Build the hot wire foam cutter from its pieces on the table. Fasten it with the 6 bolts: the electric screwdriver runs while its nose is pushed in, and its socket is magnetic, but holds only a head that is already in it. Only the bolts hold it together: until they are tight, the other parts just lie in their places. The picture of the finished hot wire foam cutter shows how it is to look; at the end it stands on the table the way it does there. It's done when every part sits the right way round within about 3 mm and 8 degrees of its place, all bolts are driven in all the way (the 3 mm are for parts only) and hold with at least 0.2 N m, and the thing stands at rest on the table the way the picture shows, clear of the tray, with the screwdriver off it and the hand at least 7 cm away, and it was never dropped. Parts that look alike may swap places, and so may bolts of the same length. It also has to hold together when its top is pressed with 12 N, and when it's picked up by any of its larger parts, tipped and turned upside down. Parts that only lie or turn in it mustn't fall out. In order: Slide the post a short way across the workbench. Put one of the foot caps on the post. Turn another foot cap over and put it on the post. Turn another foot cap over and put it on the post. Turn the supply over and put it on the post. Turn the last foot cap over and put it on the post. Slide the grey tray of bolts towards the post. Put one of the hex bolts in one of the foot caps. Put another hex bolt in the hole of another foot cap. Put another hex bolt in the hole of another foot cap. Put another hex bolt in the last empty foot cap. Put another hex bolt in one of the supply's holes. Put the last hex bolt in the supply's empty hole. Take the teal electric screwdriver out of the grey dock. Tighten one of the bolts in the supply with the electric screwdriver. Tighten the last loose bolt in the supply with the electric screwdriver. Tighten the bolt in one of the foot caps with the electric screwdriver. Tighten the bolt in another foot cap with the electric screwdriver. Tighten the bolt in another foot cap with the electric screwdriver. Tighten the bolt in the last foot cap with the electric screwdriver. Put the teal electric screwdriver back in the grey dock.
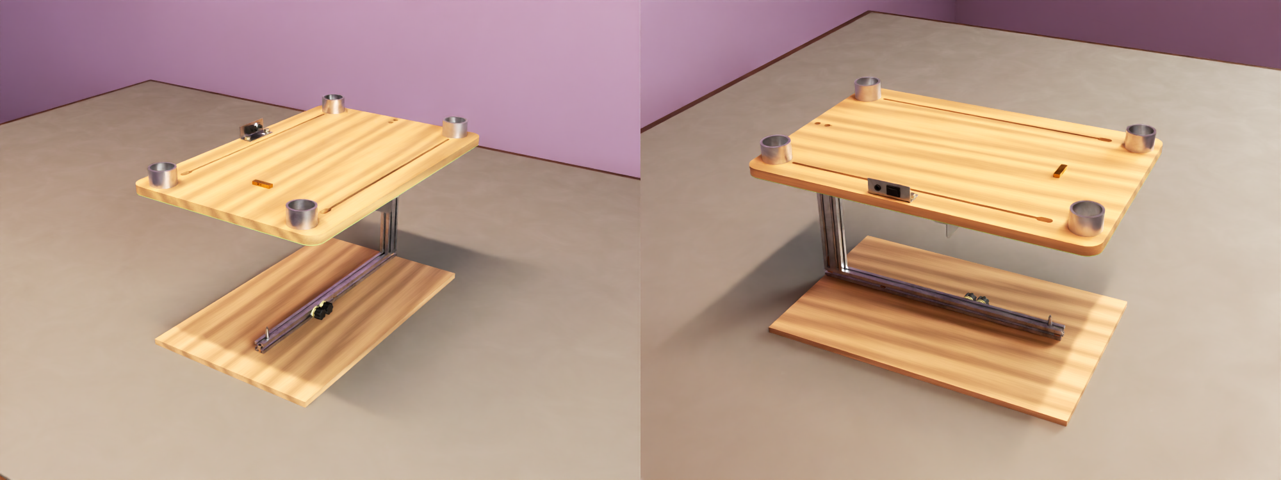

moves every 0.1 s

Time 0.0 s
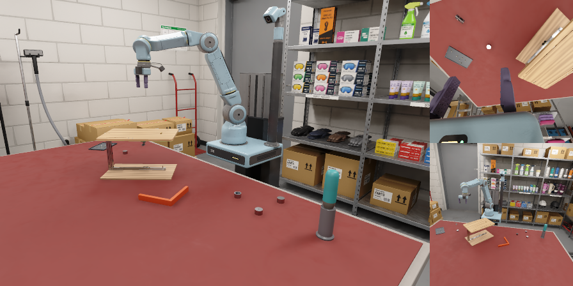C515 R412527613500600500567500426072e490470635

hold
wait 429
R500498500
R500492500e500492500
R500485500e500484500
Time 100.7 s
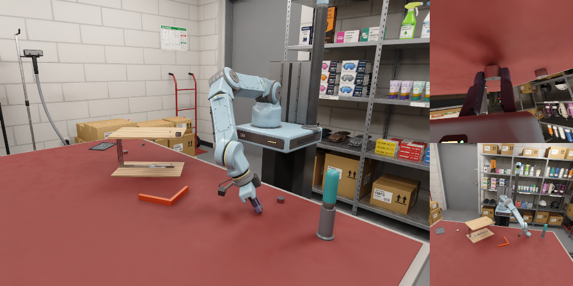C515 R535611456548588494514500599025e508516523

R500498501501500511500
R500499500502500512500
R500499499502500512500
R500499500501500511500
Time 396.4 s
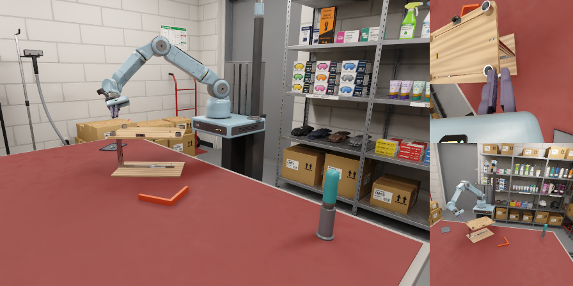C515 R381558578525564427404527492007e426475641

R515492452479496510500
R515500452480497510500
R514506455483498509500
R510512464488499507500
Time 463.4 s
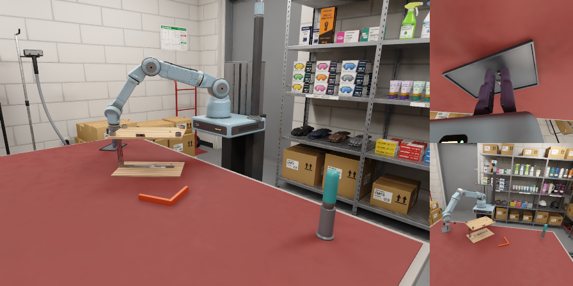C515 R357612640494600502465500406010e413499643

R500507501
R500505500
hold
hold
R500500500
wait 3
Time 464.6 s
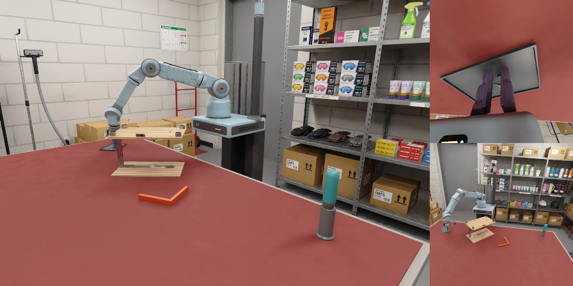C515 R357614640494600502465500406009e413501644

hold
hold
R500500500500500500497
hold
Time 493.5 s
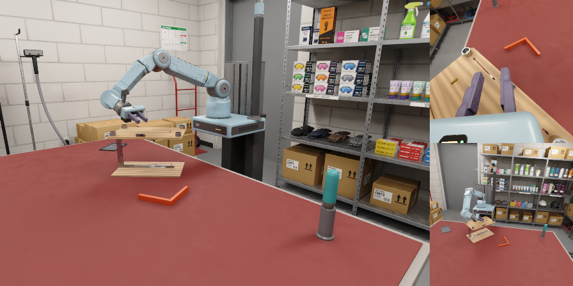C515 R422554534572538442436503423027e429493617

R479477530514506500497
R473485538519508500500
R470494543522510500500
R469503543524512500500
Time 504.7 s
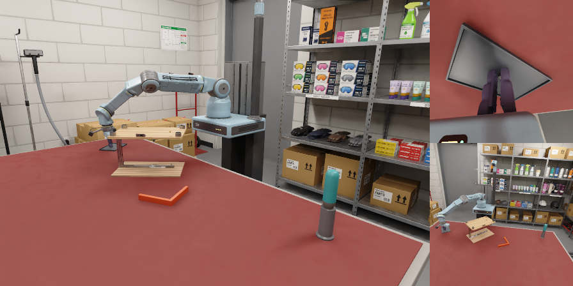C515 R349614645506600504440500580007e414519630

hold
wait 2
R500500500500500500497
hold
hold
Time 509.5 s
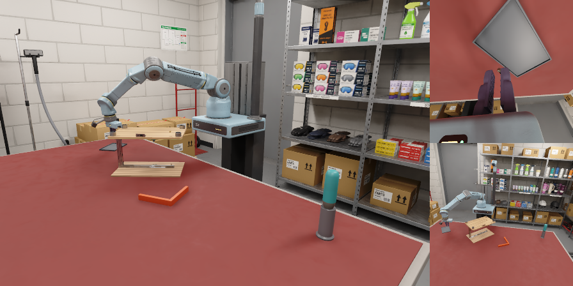C515 R358597638507599509421500561010e422501623

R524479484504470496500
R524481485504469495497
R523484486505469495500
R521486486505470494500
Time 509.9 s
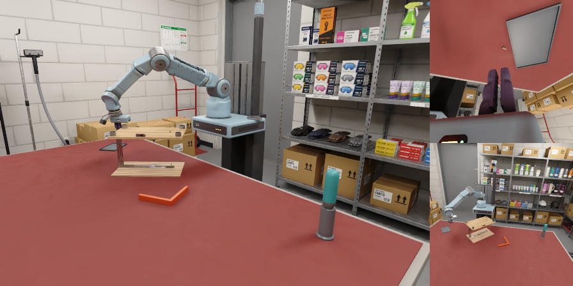C515 R368589631507598518402503520005e430490617

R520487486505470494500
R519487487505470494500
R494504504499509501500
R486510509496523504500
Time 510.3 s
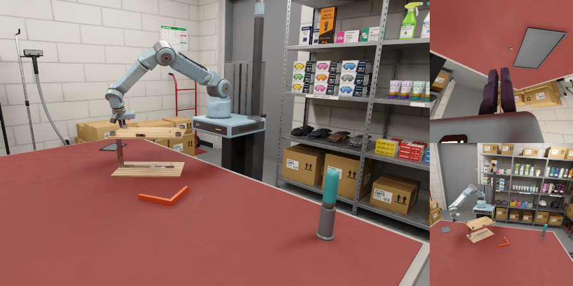C515 R373585628506597523400507496005e434486614

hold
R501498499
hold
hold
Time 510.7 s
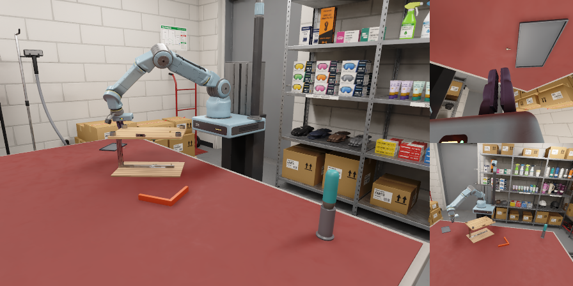C515 R371587629507598521400506505005e433488615

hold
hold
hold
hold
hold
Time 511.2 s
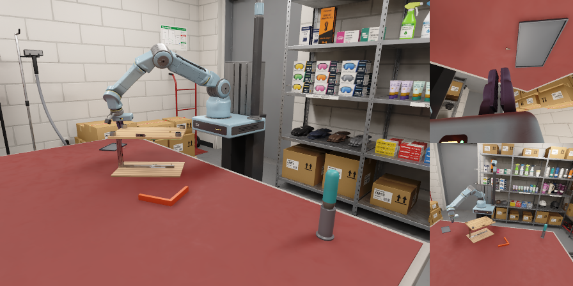C515 R371587629507598521400506505005e433488615

hold
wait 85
R500500500500500500504
R498499504500498500500
R495498508500495500500
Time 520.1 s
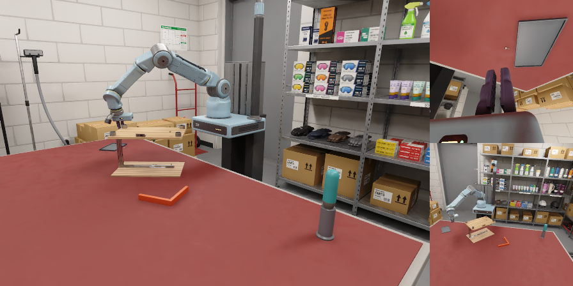C515 R371587630507598521400506504009e432487616

R490500514498489500503
R485503518497483500507
R481508523496477499500
R479512526496473499504
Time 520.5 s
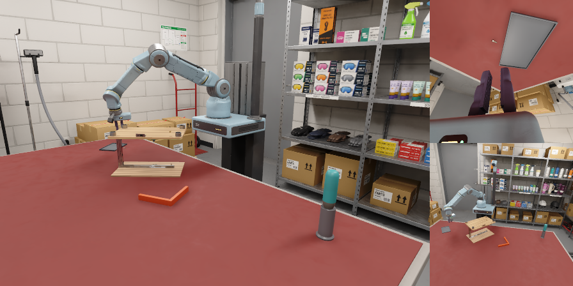C515 R364589639502598518404506474019e427487624

R479514527496472500500
R480516526495471500500
R480517527495471500500
R479517529495472500500
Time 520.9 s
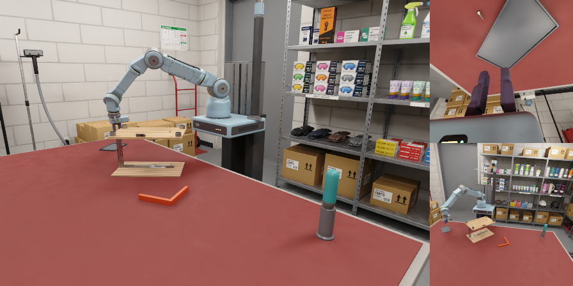C515 R355596651496599510423503436019e418489640

R480517527496475500500
R483517524497480500500
R487513517498487500500
R492509512499494500500
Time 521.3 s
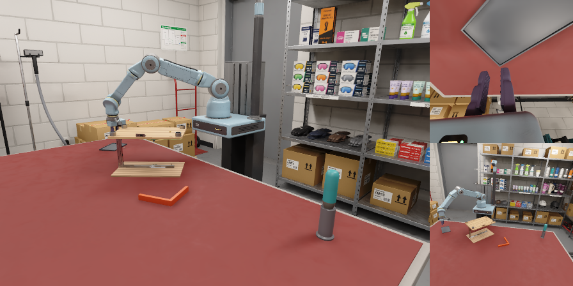C515 R348602661494600504443500418019e412495654

R496505506499498500500
R499502502
hold
hold
hold
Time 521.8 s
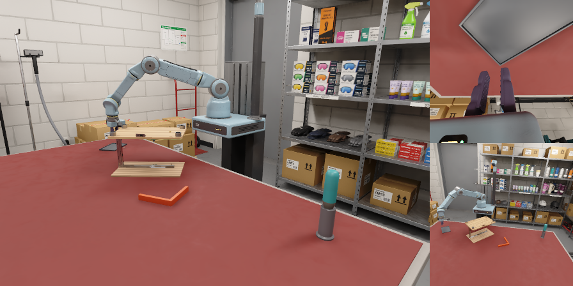C515 R348603662494600504443500418019e411497657

B500503500
B500514500
B500529500
B500543501
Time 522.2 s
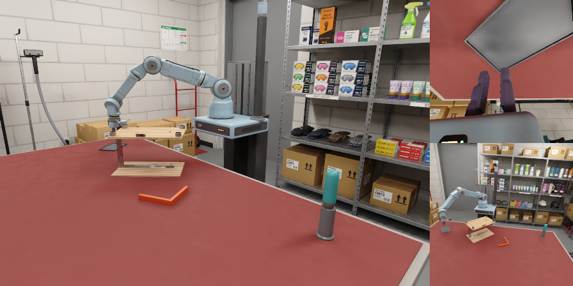C515 R353603656494600504443500418019e415497652

B500551501
B500552501
B500546500
B500535500
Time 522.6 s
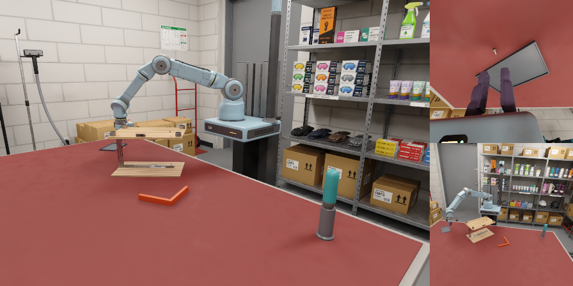C515 R368603639494600504443500418019e429497636

B500520500
hold
hold
hold
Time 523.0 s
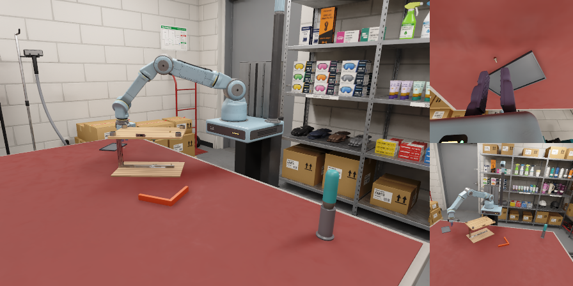C515 R370603637494600504443500418019e433497632

hold
hold
hold
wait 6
R500503500
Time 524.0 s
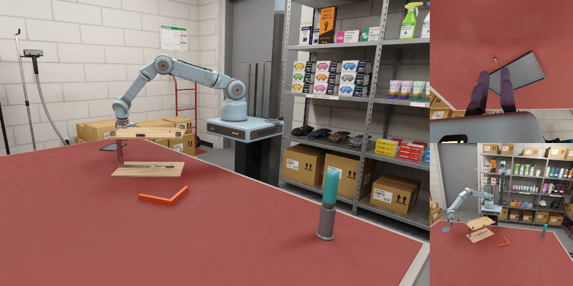C515 R370603637494600504443500418019e433497632

R500508499
R500513499
R500515499
R501513500
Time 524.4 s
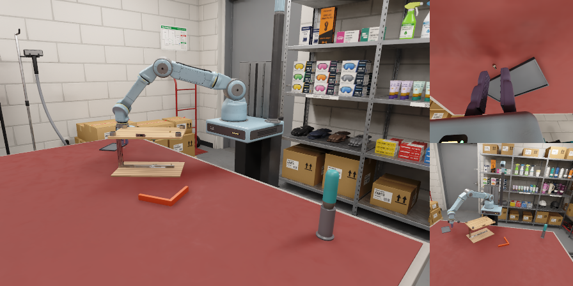C515 R370609637494600504443500418019e432500632

R500509500
R500505500
hold
hold
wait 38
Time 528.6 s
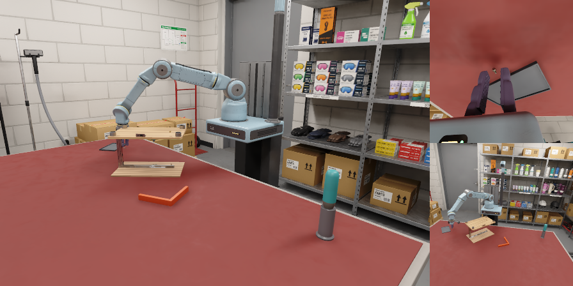C515 R370610637494600504443500418019e431502632

R500501501500499500496
R501503502
R502504504500500500493
R503504504
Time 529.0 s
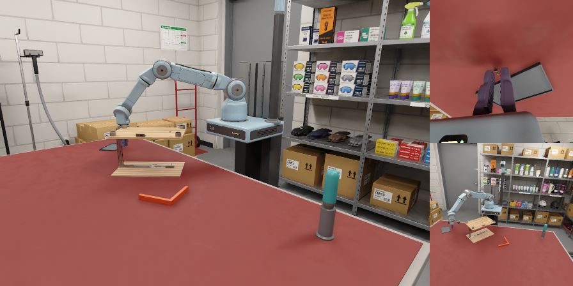C515 R370612638494600504444500417011e431503633

R503504504
hold
hold
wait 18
R500501500
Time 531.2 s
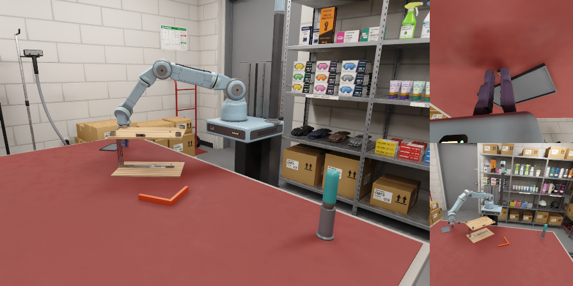C515 R371613639494600504444500417011e431503633

R500504500
R500507501
R500505501
hold
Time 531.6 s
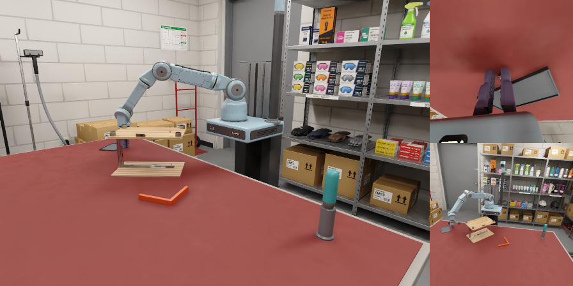C515 R371615639494600504444500417011e430504633

hold
R500500500
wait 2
R500500500500500500497
R500500500500500500505
hold
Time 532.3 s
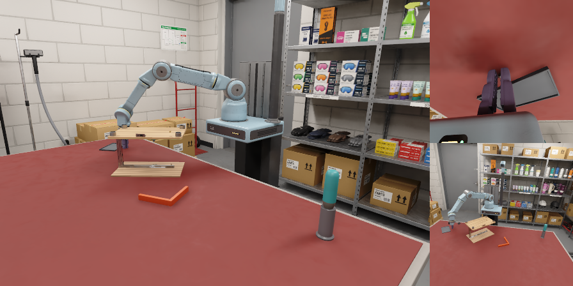C515 R371615639494600504444500417007e430504633

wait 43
R500499500
R500494500
R501487499
R503478496501498500500
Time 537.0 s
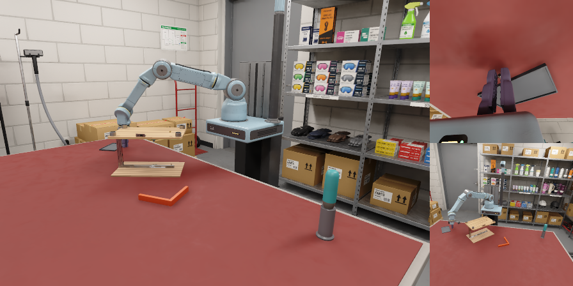C515 R371612639494600504444500417007e431502633

R506471490501495499500
R510465483503489498500
R513462477505484497500
R516462472506478495500
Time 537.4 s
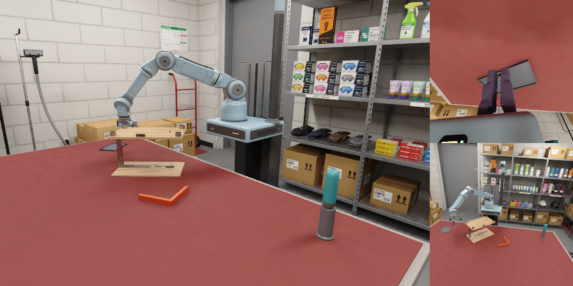C515 R375597632495600507457504410007e436490628

R518465471507474494500
R518469470508471494500
R518473470509471494500
R517477471510471494500
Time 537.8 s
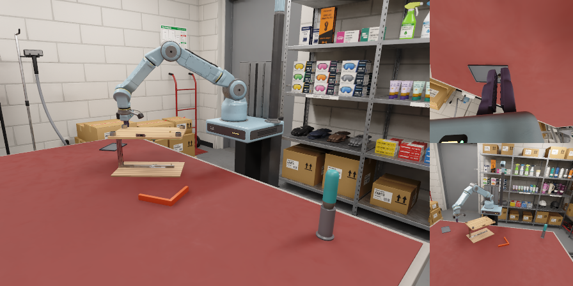C515 R383583619499598518498518402007e444480618

R517479472510471494500
R517480472509471494500
R517480472510472495500
R517482473511472495500
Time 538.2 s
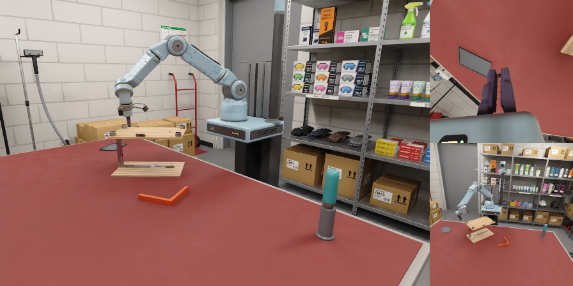C515 R390574607497595531542530414007e452474608

R516482472511472494500
R516483472511472494500
R516483471511472495500
R516484470512472495500
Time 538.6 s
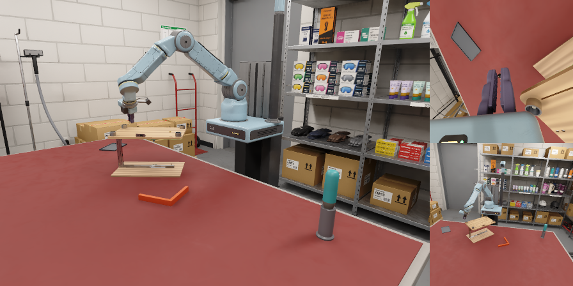C515 R397566594489589544575536445007e461470599

R515486471513473496500
R515487470514473496500
R515488468514473496500
R515489467514473496500
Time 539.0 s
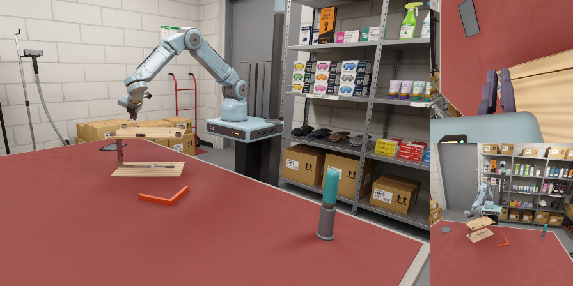C515 R403560581474581553592537488007e470469589

R516489467515473497500
R517489466516474498500
R516489466516474498500
R516492465517474498500
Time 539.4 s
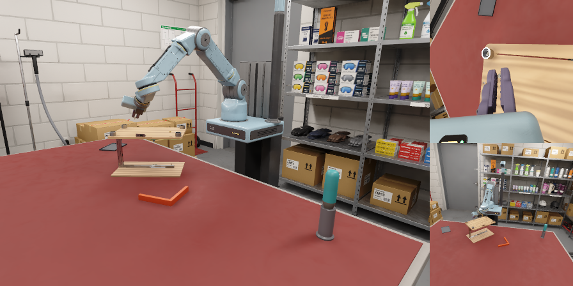C515 R410556566455569557589530534007e481470580

R518494463517475499500
R520497460518475501500
R520500460518475502500
R521505458517477502500
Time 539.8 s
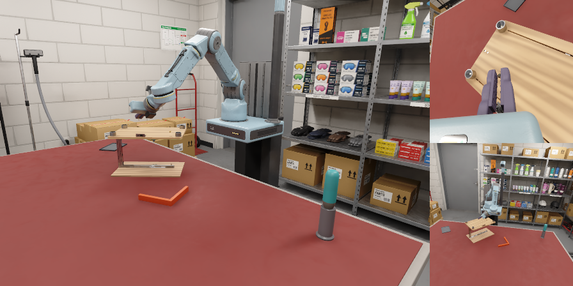C515 R418554549434554552569515571007e493474570

R521509458516479502500
R518513463512484502500
R514516472508490502500
R509515482504495501500
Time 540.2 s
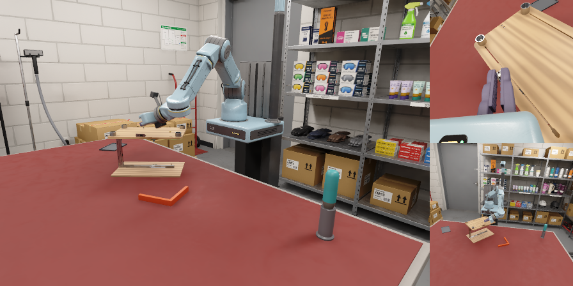C515 R426559533421543544550502587007e502484561

R506512489502497500500
R503506495
R500502498
hold
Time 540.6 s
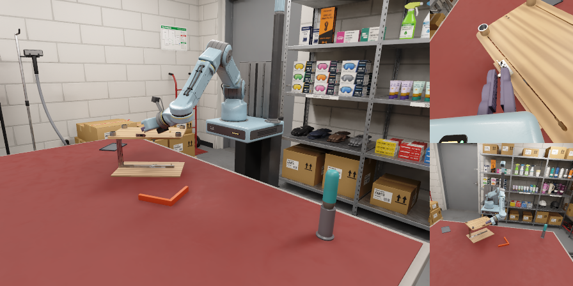C515 R427562530420543543547500588007e503487559

hold
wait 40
R498500501
R494500504
R488500507
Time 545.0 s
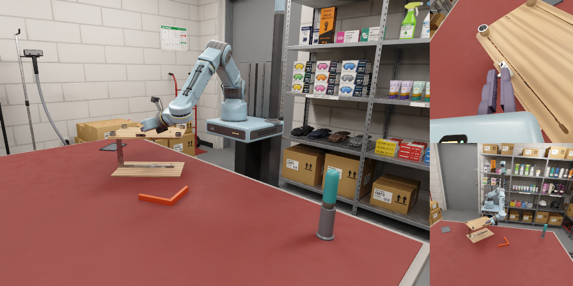C515 R426562531420543543547500588007e502487559

R483500509
R482501509
R485503508
R490505506
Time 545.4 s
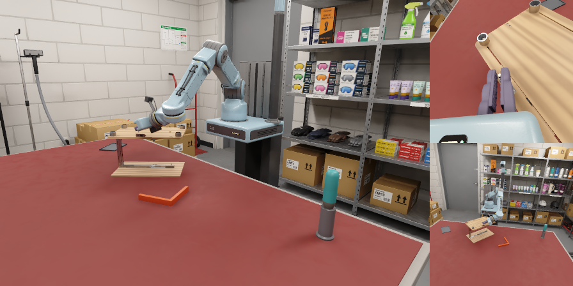C515 R419563534420543543547500588007e498487560

R496507503
R499507501
R500505500
hold
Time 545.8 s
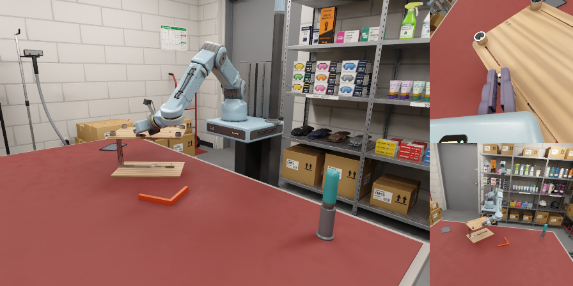C515 R418566535420543543547500588007e497489560

hold
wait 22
R500500500500500501500
R500501500499501501500
R500501500498501501500
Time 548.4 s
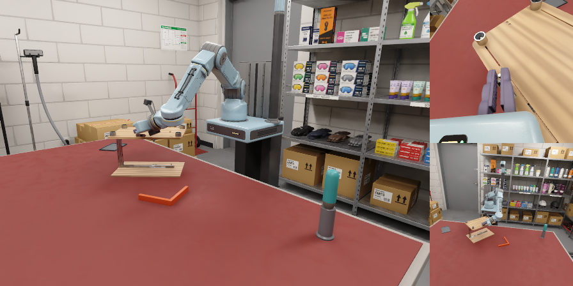C515 R418566535420542543548501588007e497489560

hold
hold
hold
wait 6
R500500500500500500514
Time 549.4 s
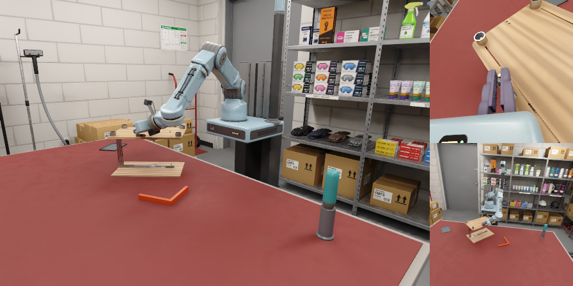C515 R418566535420542543548502588007e497489560

R500500500500500500505
hold
hold
hold
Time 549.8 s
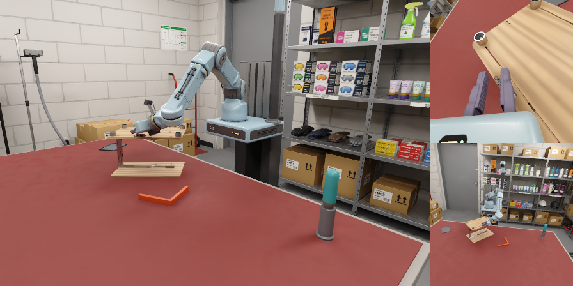C515 R418566535420542543548502588021e497489560

hold
hold
hold
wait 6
R500498500
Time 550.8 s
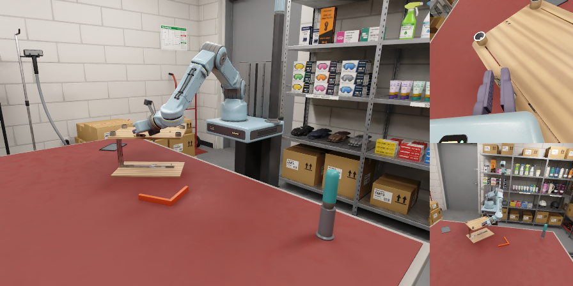C515 R418566535420542543548502588012e497489560

R501496500500500500508
R502494502
R503494505500500500514
R503495508
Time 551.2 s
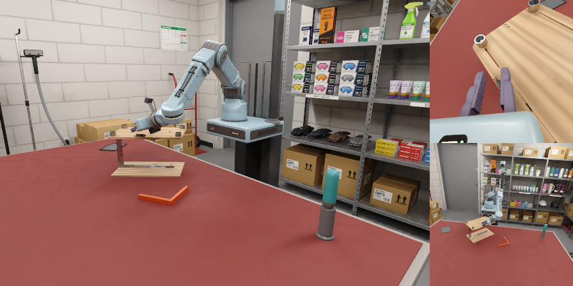C515 R419564536420542543548502588031e498487561

R503497507
R502499504
hold
hold
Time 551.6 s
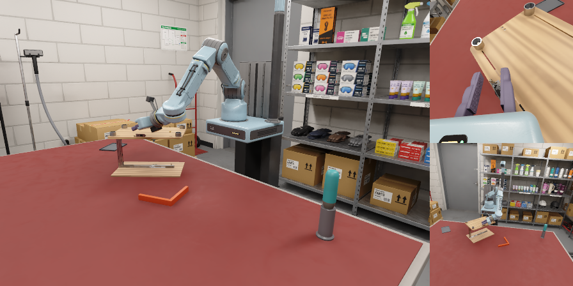C515 R419563538420542543548502588030e498485561

hold
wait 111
R500498500
R500494499499501500500
R500491499498502501500
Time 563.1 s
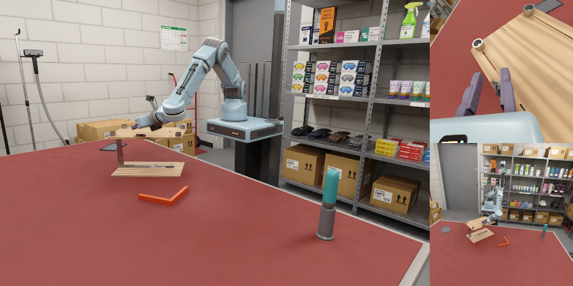C515 R419561538420543543549503587030e498484562

R499494500496503501500
R499498500495504501503
R499500501494505502503
R500500500492505502503
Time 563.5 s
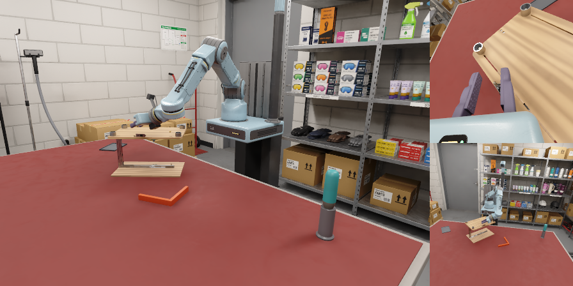C515 R419560538422544545554512583033e498483562

R500500500491506503496
R499500500491507503495
R499501500490508503500
R499501501488510503500
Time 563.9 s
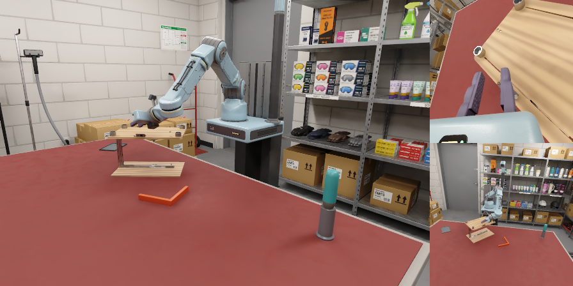C515 R419560538425547546562526574028e497483563

R499501500486513505500
R499501500483515506500
R499501500480518507500
R499500500478520508503
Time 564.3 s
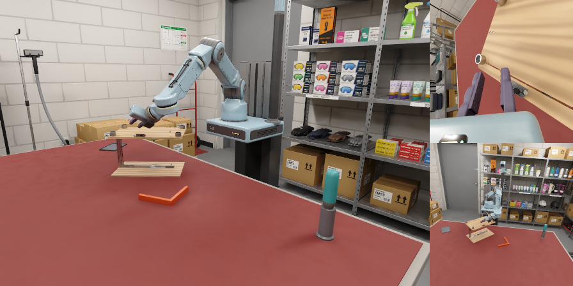C515 R419561538431552550572547551028e495484563

R499502499477521509503
R499502500478522509495
R498501500479523509500
R499501500480522509496
